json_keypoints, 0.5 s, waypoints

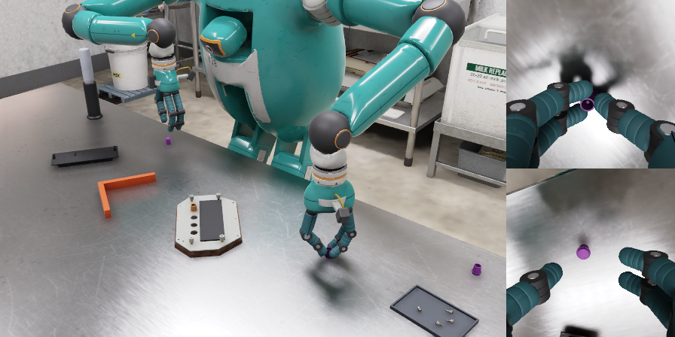R 272 -97 70, 0 -1 -100, 26 97 -1, 47, tips 0 -33 145, 12 31 147, -12 31 147. L 404 508 23, -3 3 -100, 76 -64 -4, 2, tips 0 11 145, 12 -7 146, -12 -10 147. Base. Camera 1081 932 608, -66 -59 -47, -66 75 -1
{"right": {"points": [271.8, -96.0, 190.0, 263.0, -129.1, 70.2, 280.3, -64.3, 69.8], "thumb": [0.0, -32.7, 145.3], "index": [11.5, 31.4, 146.6], "middle": [-11.5, 31.4, 146.6]}, "left": {"points": [407.9, 504.4, 142.7, 412.6, 501.1, 22.3, 395.7, 515.3, 23.3], "thumb": [0.0, 11.0, 145.4], "index": [11.5, -6.7, 146.2], "middle": [-11.5, -9.5, 147.3]}, "base": [0.0, 0.0, 0.000]}

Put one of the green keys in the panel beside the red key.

{"right": {"points": [271.8, -96.1, 190.0, 263.0, -129.4, 70.2, 280.4, -64.1, 69.8], "thumb": [0.0, -33.0, 145.4], "index": [11.5, 31.4, 147.4], "middle": [-11.5, 31.4, 147.4]}, "left": {"points": [414.5, 485.2, 186.6, 418.4, 482.7, 66.3, 403.1, 495.5, 67.2], "thumb": [0.0, 7.6, 144.1], "index": [11.5, -4.7, 145.2], "middle": [-11.5, -5.2, 145.8]}}
